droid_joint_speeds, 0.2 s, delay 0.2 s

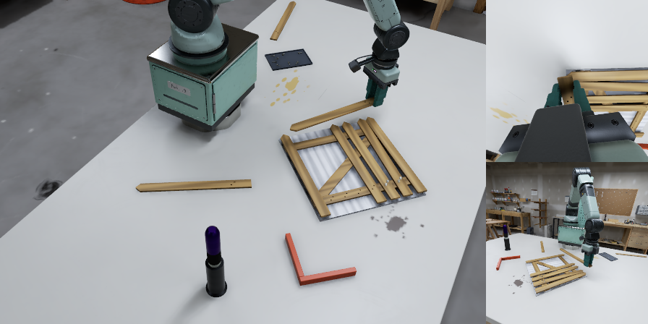R joints -20 52 12 98 -18 31 -15, 444 213 92, 0 2 -100, 84 -54 -1, 26. Camera 681 -920 958, -36 59 -72, 85 52 0

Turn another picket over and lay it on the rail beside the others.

[0.20, -0.05, -0.24, 0.07, 0.29, -0.09, 0.44, 0.75]
